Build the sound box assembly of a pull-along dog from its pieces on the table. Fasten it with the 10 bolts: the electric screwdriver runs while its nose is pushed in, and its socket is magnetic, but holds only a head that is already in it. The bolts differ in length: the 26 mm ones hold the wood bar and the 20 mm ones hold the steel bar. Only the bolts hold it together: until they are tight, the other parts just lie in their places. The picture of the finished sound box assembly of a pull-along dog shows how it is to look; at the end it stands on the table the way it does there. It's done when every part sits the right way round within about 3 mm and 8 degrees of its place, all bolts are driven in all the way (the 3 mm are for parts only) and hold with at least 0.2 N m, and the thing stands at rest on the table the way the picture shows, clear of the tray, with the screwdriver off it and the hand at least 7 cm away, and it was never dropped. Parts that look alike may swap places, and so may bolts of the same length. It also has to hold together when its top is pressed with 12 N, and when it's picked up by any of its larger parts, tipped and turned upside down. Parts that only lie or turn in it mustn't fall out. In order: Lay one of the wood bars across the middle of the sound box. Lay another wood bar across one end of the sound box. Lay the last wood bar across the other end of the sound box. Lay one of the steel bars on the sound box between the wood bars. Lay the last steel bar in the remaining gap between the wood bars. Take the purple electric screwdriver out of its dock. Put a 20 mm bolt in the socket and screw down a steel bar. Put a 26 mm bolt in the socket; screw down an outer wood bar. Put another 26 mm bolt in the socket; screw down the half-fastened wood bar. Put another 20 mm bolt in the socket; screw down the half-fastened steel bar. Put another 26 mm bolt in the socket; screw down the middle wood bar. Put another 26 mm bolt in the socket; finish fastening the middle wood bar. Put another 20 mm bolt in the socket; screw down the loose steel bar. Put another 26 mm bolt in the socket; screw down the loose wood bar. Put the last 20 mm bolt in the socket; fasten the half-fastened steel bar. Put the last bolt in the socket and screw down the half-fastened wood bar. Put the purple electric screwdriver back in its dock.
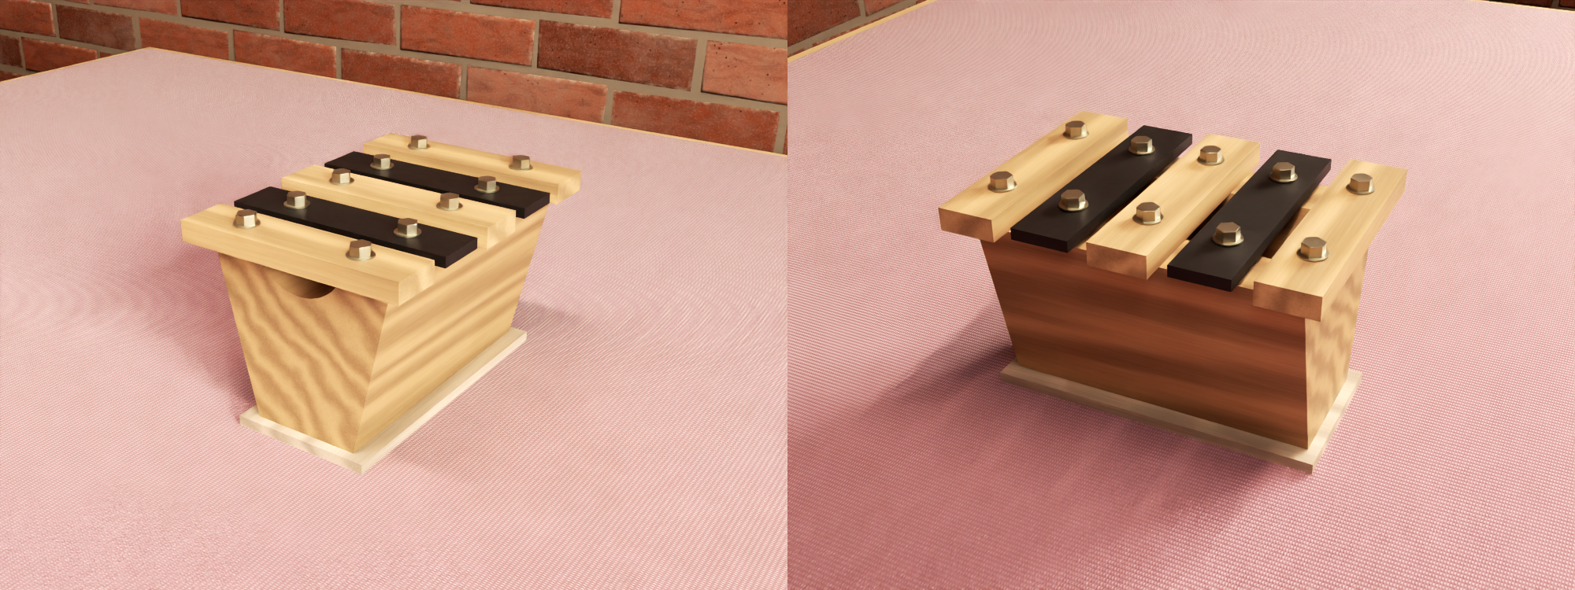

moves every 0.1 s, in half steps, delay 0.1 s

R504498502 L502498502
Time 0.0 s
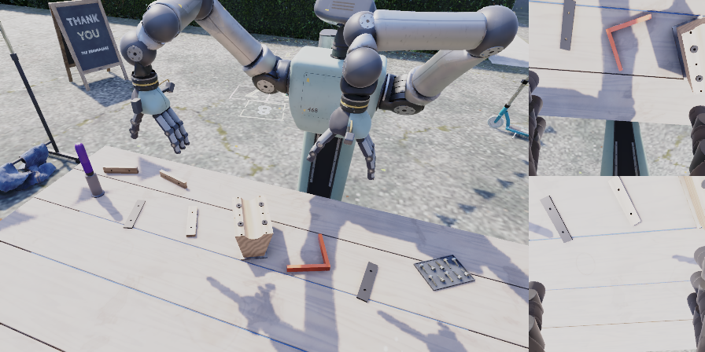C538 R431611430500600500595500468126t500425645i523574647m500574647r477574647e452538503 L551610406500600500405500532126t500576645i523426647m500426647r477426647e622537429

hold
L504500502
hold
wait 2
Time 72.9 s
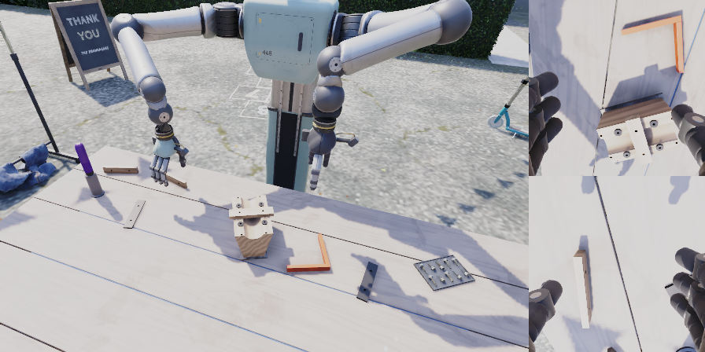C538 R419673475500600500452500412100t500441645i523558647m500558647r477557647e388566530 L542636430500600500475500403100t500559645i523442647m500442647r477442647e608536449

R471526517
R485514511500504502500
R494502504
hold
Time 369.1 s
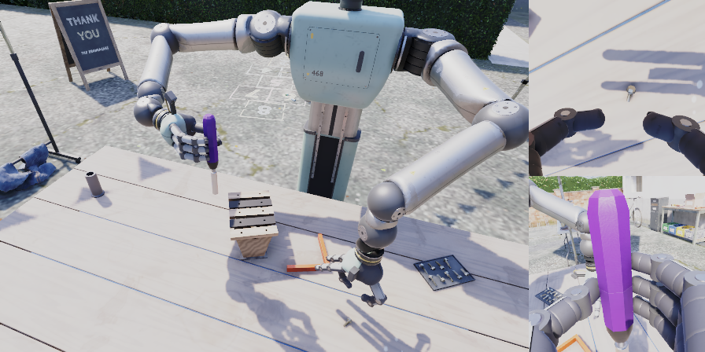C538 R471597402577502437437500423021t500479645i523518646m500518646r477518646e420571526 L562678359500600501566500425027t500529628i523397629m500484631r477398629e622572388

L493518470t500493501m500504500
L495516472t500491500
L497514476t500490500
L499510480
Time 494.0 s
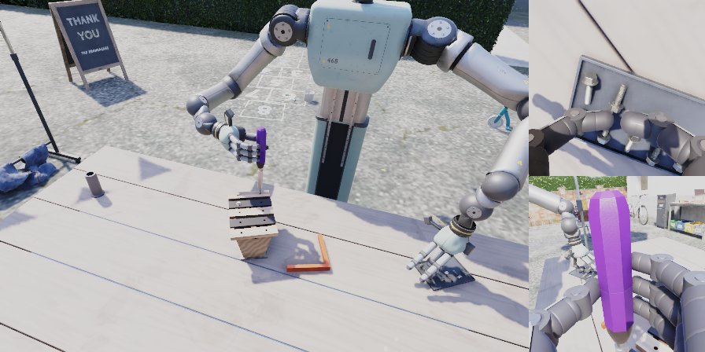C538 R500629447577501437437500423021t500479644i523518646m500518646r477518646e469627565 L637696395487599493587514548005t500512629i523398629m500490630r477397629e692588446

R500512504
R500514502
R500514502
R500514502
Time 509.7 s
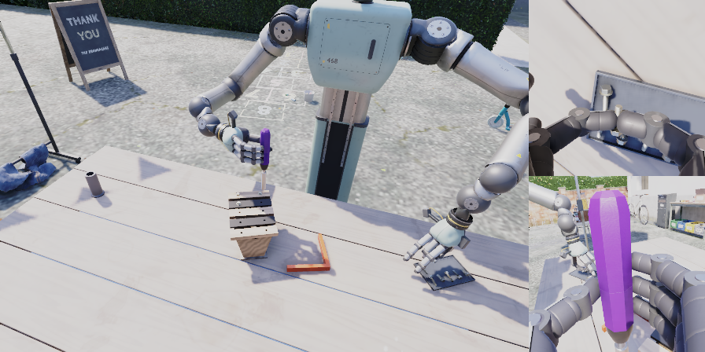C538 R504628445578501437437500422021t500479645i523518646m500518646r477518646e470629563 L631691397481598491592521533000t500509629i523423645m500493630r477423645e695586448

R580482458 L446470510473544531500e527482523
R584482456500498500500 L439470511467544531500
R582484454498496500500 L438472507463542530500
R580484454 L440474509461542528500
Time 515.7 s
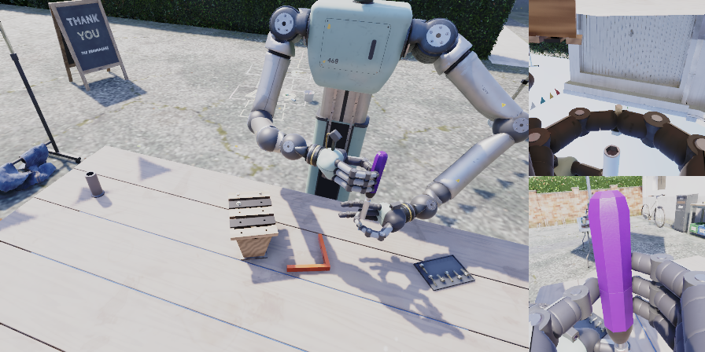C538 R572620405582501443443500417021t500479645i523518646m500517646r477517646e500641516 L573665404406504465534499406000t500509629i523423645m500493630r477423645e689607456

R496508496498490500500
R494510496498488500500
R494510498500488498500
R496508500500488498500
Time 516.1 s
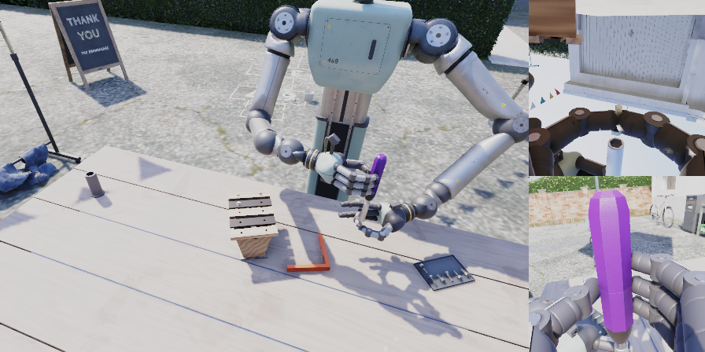C538 R572622404586501449449499414021t500479645i523518646m500517646r477517646e498639512 L573665404406504465535499406000t500509629i523423645m500493630r477423645e689607456

R500508502500488500500 L500496504m500527476
R500504502
hold
Lt500483487
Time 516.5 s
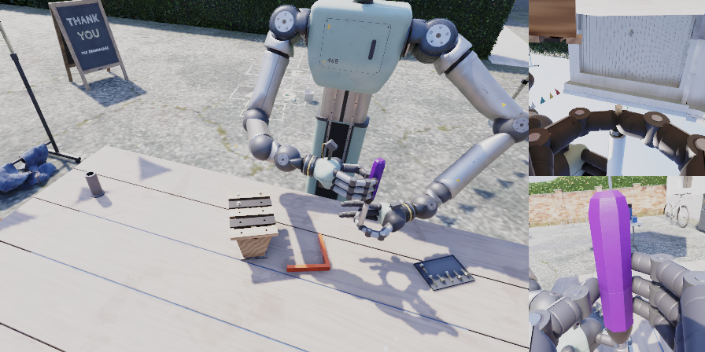C538 R572624404590500456456500410021t500479645i523518646m500517646r477517646e496637508 L573665404406504465535499406000t500509629i523423645m500493630r477423645e689607456

R500500502
R500500504
hold
R496500504
R496500504500498500500
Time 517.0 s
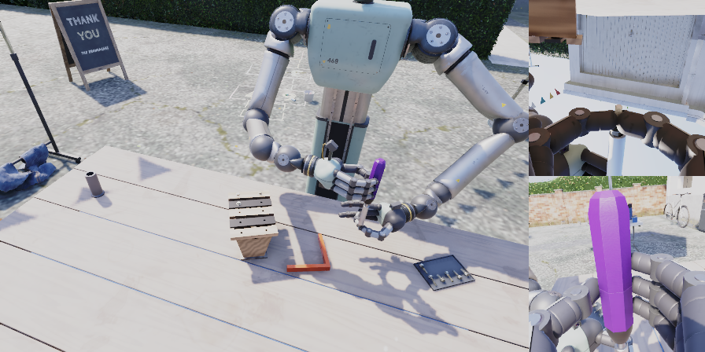C538 R572624404590500455455500410021t500479645i523518646m500517646r477517646e496637509 L573665404406504466534499406000t500509629i523423645m500493630r477423645e689607456

R496498502500492500500
R498498500500490500500
R500498500500498500500
R502498502500510500500
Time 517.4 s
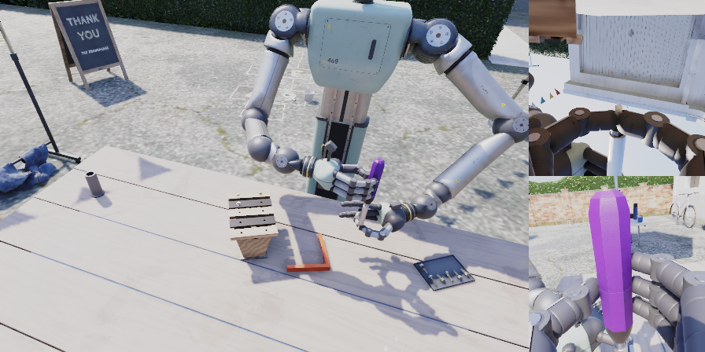C538 R572624404591500460460500409021t500479645i523518646m500517646r477517646e495635506 L573665404406504465535499406000t500509629i523423645m500493630r477423645e689607456

R502498508500516500500
R500496510498514500500r500483494
R498498506498502500500
R496498500500492500500
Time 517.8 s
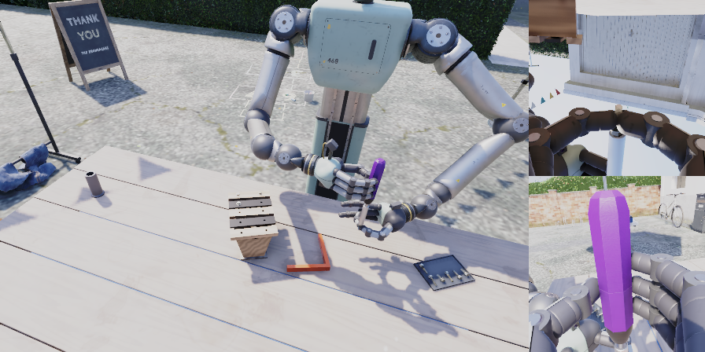C538 R572624404588500452452500412021t500479645i523518646m500517646r477517646e497638511 L573665404406504466534499406000t500509629i523423645m500493630r477423645e689607456

R496498498500492500500
R498498502500496500500
hold
hold
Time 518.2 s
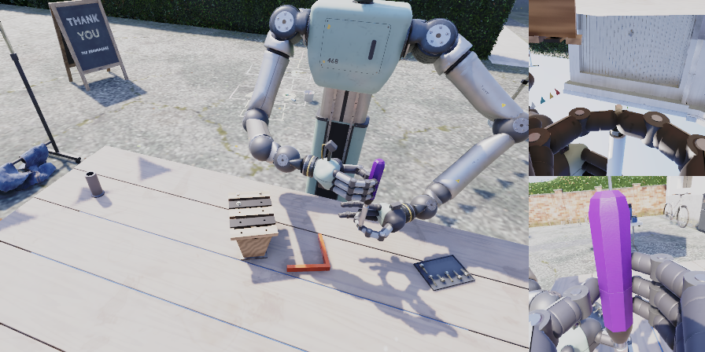C538 R572624404590500456456500410021t500479645i523518646m500517646r477517646e496637508 L573665403406504466534499406000t500509629i523423645m500493630r477423645e689607456

hold
hold
Re508500496
hold
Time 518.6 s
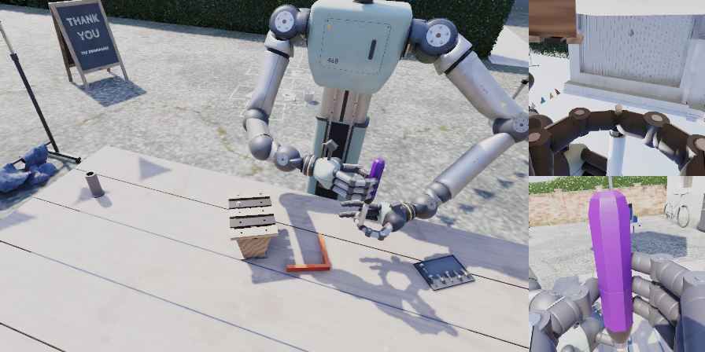C538 R572624404590500456456500410021t500479645i523518646m500517646r477517646e496637508 L573665404406504465535499406000t500509629i523423645m500493630r477423645e689607456

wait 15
Rm500483493
hold
hold
hold
hold
hold
hold
hold
R500498504
hold
hold
R500498502500498500500r500483493
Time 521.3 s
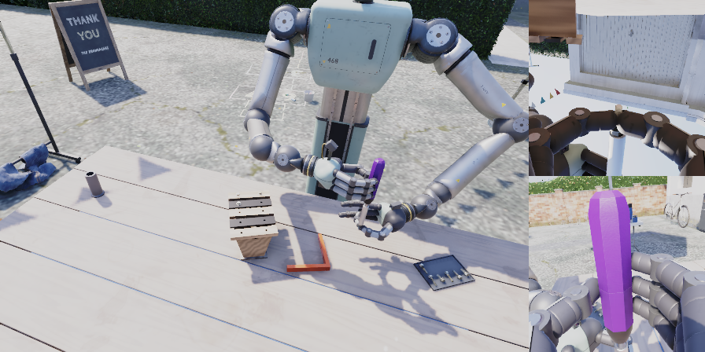C538 R572624404590500456456500410021t500479645i523518646m500517646r477517646e497637508 L573665404406504465534499406000t500509629i523423645m500493630r477423645e689607456

R500498500500494500500
R500498502500490500500
R500498504500488500500
R498498504500488500500
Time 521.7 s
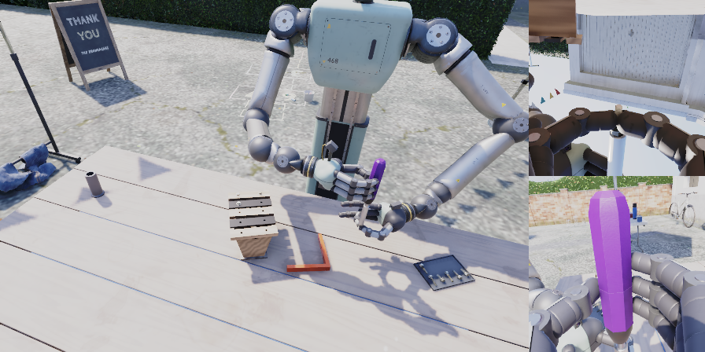C538 R572624404591500459459500409021t500479645i523518646m500517646r477517646e496635506 L573665404406504465535499406000t500509629i523423645m500493630r477423645e689607456

R496496504500490500500
R496496502500498500500
R496498502498508500500
R500498502498514500500
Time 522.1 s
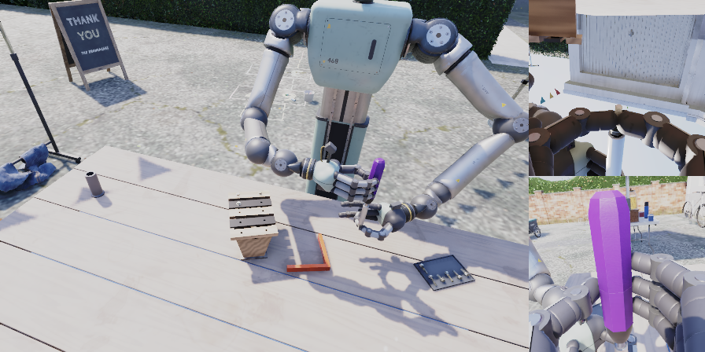C538 R572624404594501465465500406021t500479645i523518646m500517646r477517646e494633502 L573665404406504465535499406000t500509629i523423645m500493630r477423645e689607456

R502498504500518500500
R504496504500520500500t500531484
R502498506500518500500
R500498508498516498500
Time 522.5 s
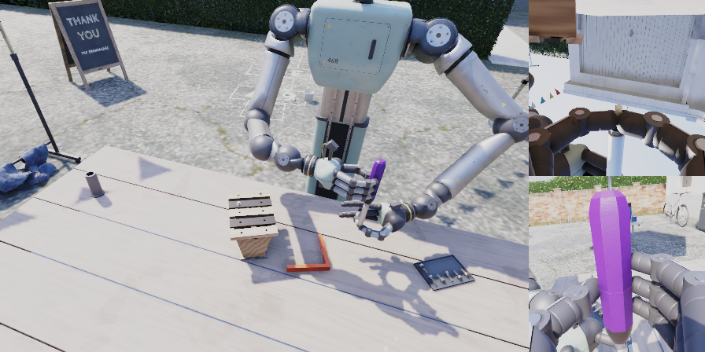C538 R572624404589501454454500411021t500479645i523518646m500517646r477517646e498638509 L573664404406504466534499406000t500509629i523423645m500493630r477423645e689607456

R498498506498512498500
R498496504500502500500
R498496500500492500500
R498498500500486500500
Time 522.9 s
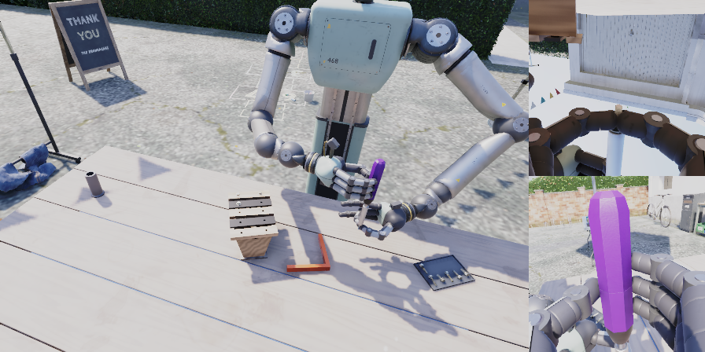C538 R572625404585501447447500415021t500479645i523518646m500517646r477518646e500640514 L573664404406504466534499406000t500509629i523423645m500493630r477423645e689607456

R498500500500486500500
R496498502498490498500
R498498504498494498500
R500498504500498500500
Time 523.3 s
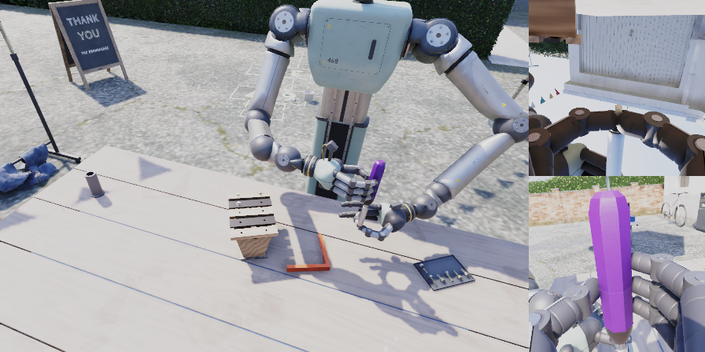C538 R572625404589500455455500411021t500479645i523518646m500517646r477517646e497637509 L573665403406504465535499406000t500509629i523423645m500493630r477423645e689607456

hold
hold
hold
hold
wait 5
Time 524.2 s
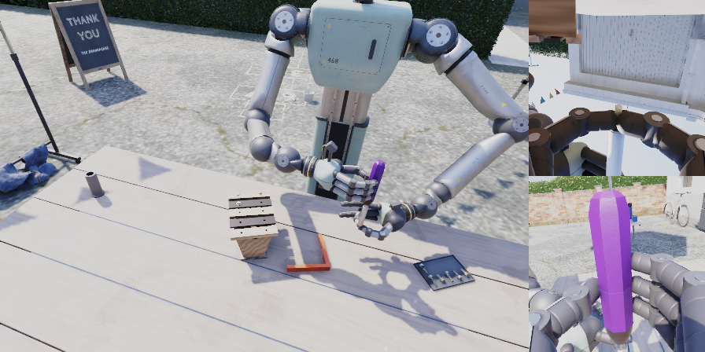C538 R572625404590501455455500410021t500479645i523518646m500517646r477517646e497637509 L573664404406504465535499406000t500509629i523423645m500493630r477423645e689607456

Rr500483494
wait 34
Rm500483494
hold
hold
hold
hold
hold
hold
Lt500486490m500523481
Lt500494497m500510494
Lt500501500m500501500
Lm500499500
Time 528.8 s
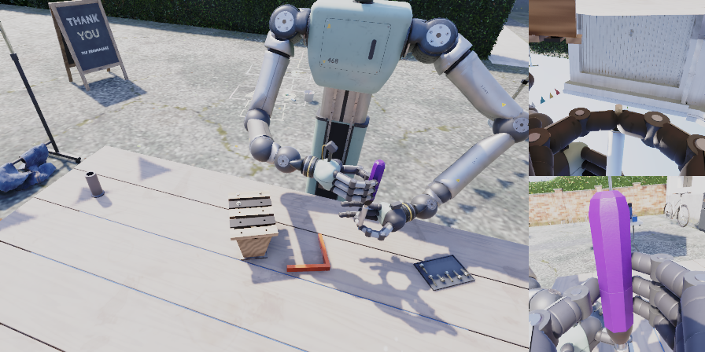C538 R572625404590501455455500410021t500479644i523518646m500518646r477518646e497637509 L573664404406504465535499406000t500509629i523423645m500493631r477423645e689607456

hold
Lt500501500m500498500
L498498502t500503500i500498499m500496500r500498499
Lt500508500i500492496m500493500r500492496
Lt500510500i500486493m500493500r500484491
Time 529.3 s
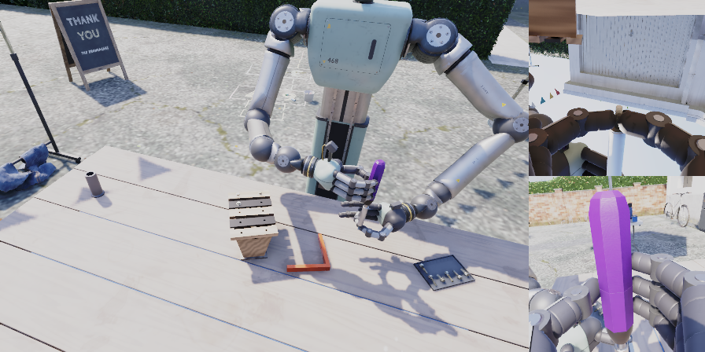C538 R572625404590501456456500410021t500479644i523518646m500518646r477518646e497637509 L573665404406504466534499406002t500511629i523422645m500491631r477422645e689607456

Lt500506500i500486492r500485492
Lt500501500i500487491r500485490
Li500488491r500490492
Lr500493494
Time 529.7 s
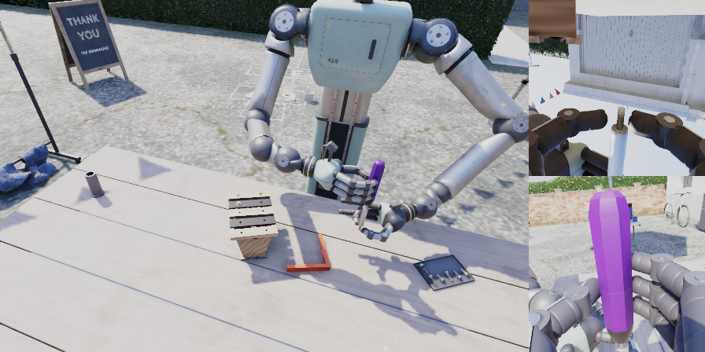C538 R572625404590500456456500410021t500479644i523518646m500518646r477518646e497637509 L573665404406504466534499406016t500518629i523407637m500485631r477405635e689607456

Li500494496
Lr500497498
L502498504
L504498504
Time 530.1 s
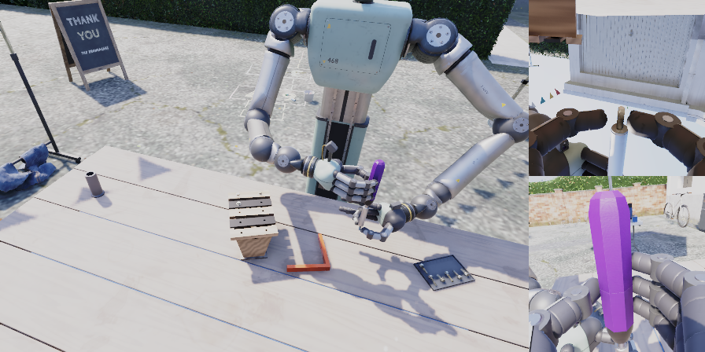C538 R572625404590500456456500410021t500479644i523518646m500518646r477518646e497637509 L573665404406504465534499406015t500517629i523398629m500484631r477398629e689607456

R498496504 L512498507i500498498
R496496506 L520496511502500498500t500499500i500498498m500502500
R488496509 L532500511510500496500t500495500m500505500
R477498513500502500500m500482493 L540506510520498493500t500496498i500499499m500507497r500501501
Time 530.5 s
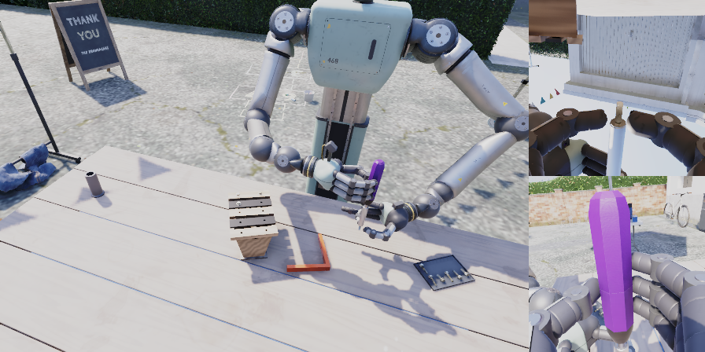C538 R572625404590500456456500410021t500479644i523518646m500518646r477518646e497637509 L576664404406505465535499406015t500517629i523399631m500485631r477397629e691606457

R457498522500504500500 L550514502535494486500t500490494i500501501m500516490r500504503
R437500531498506500500 L556520494551492480500t500485490i500504504m500522483r500507506
R420500538498506500500 L559524489561486477500t500488493i500507505m500516489r500506505
R412498542500508500500 L557526487565482473500t500492497i500507506m500510496r500506505
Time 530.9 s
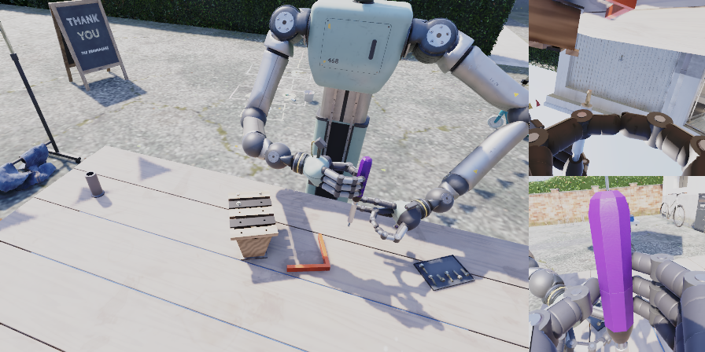C538 R563625408588501453453499412021t500479644i523518646m500518646r477518646e492638515 L587668404409523465539520410000t500510625i523401633m500496625r477401632e698597459

R404496544500508500500 L559528485567476469500t500503504i500493494m500494505r500495495
R402498548500508498500 L559528483565472469500
R402498550498508498500r500482493 L559528483563466469500
R400496554498508500500 L563530481562460467500t500502501i500497497
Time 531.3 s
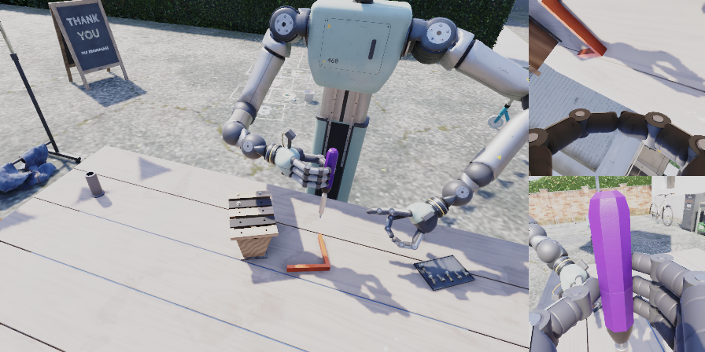C538 R543625417585501448448499415021t500479644i523518646m500518646r477518646e483638528 L599675401423557471560548436000t500510628i523400632m500493629r477401632e703586459

R402494552500508500500 L561530481556458464500
R402494550500508500500 L561530481552454462500e470498459
R404496548498508500500 L561532483548450460500
R410498546498508500500 L557534485542450462500
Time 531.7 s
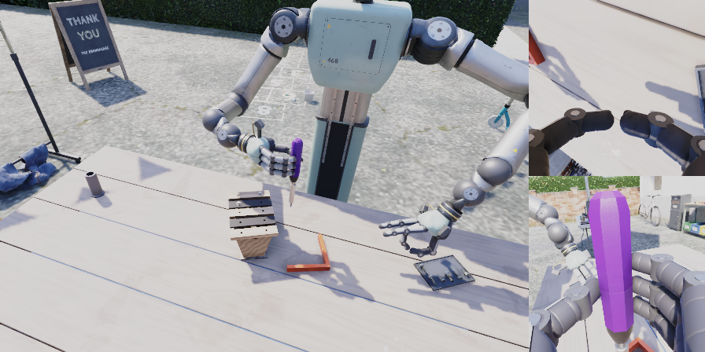C538 R521625428582501442442499418021t500479644i523518646m500518646r477518646e475635543 L614683397450584480586548482004t500512629i523398629m500490630r477398629e700584453

R422500539500508500500 L551536486536452464500
R439504531 L543536488527458467500
R459510520500502498500 L530530491519470475500
R477512511498502498500 L516526497511482484500
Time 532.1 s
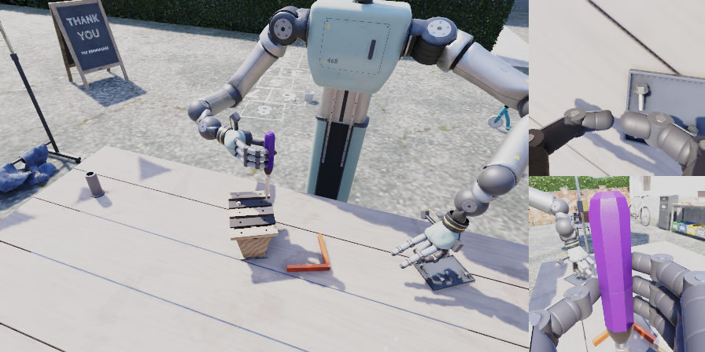C538 R504625436578501438438499422021t500479644i523518646m500518646r477518646e469630553 L626691393479597492594523525004t500512629i523398629m500490630r477398629e690587444

R492508506 L508516500504492492500
R498504504 L504508504
L502502502
hold
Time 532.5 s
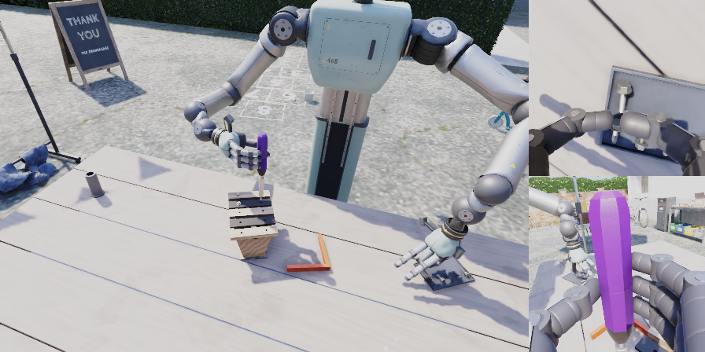C538 R501628437578499437437499422021t500479644i523518646m500518646r477518646e469630554 L629695393486599496593514534004t500512629i523398629m500490630r477398629e686589442

hold
hold
hold
R502498502
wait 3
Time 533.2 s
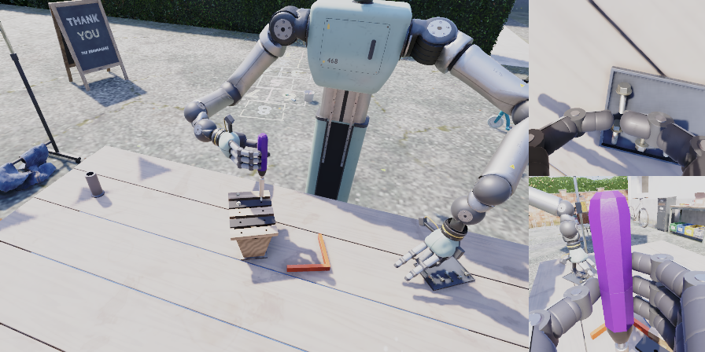C538 R501628437578500437437499422021t500479644i523518646m500518646r477518646e469630554 L629695393487599496593514534004t500512629i523398629m500490630r477398629e686590442

Rt500530485
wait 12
R500504502
R502512504
R502516504
R502514504
R502512502
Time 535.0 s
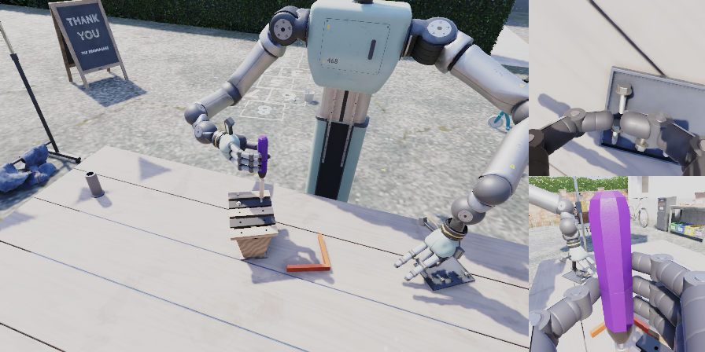C538 R501631438578499437437499422021t500479644i523518646m500518646r477518646e469630554 L629695393486599496593514534004t500512629i523398629m500490630r477398629e686590442

R502514502
L500500502
R498500502
R500500504
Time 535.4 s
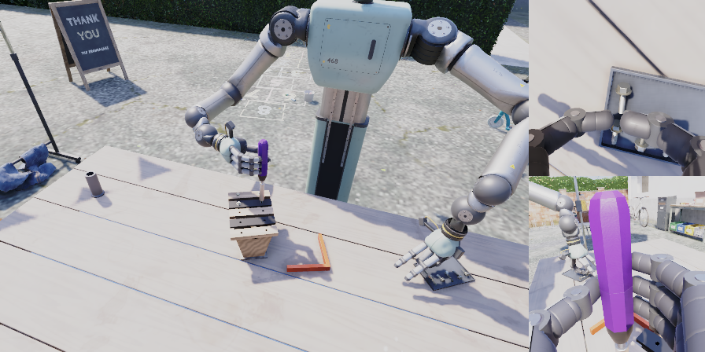C538 R501633438578499437437499422021t500479644i523518646m500518646r477518646e469630554 L629695393486599496593514534004t500512629i523398629m500490630r477398629e686590442

R502506504
R502510502
R502510502
R502512502
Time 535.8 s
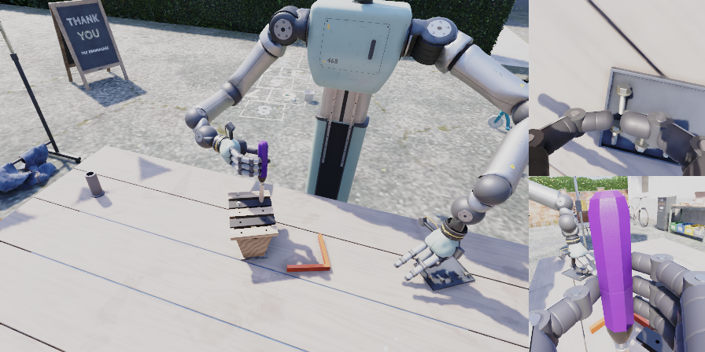C538 R501634438578499437437498422021t500479644i523518646m500518646r477518646e469630554 L629695393486599495593514534004t500512629i523398629m500490630r477398629e686590442

R500510504
hold
R498506502
R500508500
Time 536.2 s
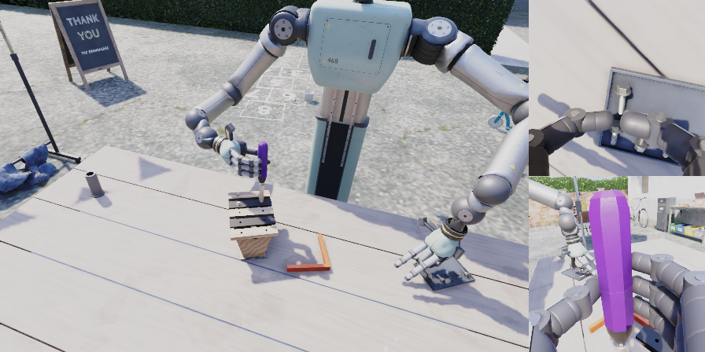C538 R501635438578499437437498422021t500479644i523518646m500518646r477518646e469630554 L629695393486599495593514534004t500512629i523398629m500490630r477398629e686590442

hold
R502508502
R502508504
hold
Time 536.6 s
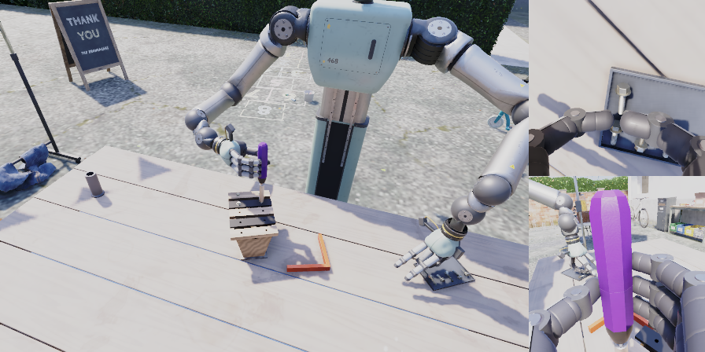C538 R501635437578499437437498422021t500479644i523518646m500518646r477518646e469630554 L629695393486599496593514534004t500512629i523398629m500490630r477398629e686590442

hold
R500508504
hold
hold
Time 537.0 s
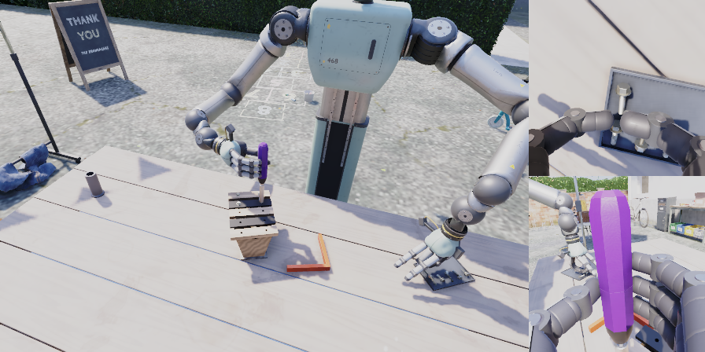C538 R501636438578499437437498422021t500479644i523518646m500518646r477518646e469630554 L629695393486599495593514534004t500512629i523398629m500490630r477398629e686590442

R500508504
hold
hold
R500508502
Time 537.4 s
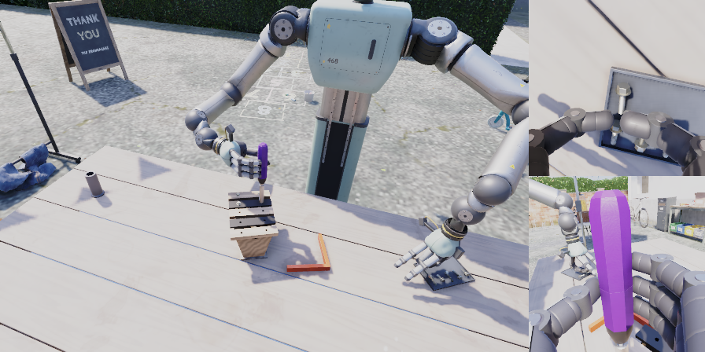C538 R501636438578499437437498422021t500479644i523518646m500518646r477518646e469630554 L629695393486599495593514534004t500512629i523398629m500490630r477398629e686590442

hold
R500508504
hold
R500508504
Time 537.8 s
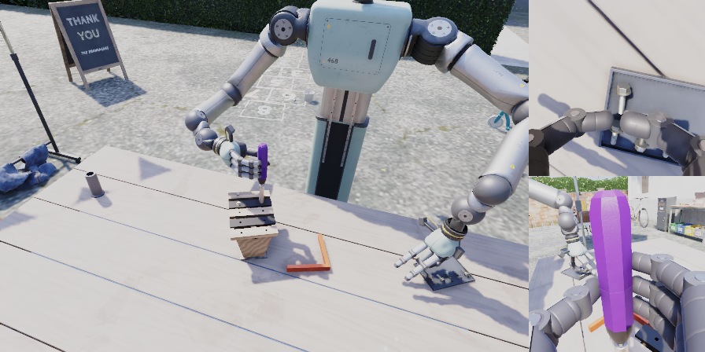C538 R501636437578499437437498422021t500479644i523518646m500518646r477518646e469630554 L629695393486599495593514534004t500512629i523398629m500490630r477398629e686590442

hold
hold
R500508504
hold
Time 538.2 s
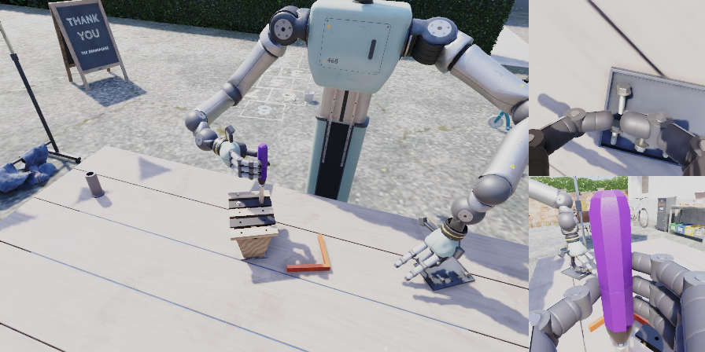C538 R501637438578499437437498422021t500479644i523518646m500518646r477518646e469630554 L629695393486599495593514534004t500512629i523398629m500490630r477398629e686590442

R502508504
hold
R500508502502502502500t500527488i500478491m500479491r500479491
Ri500479491
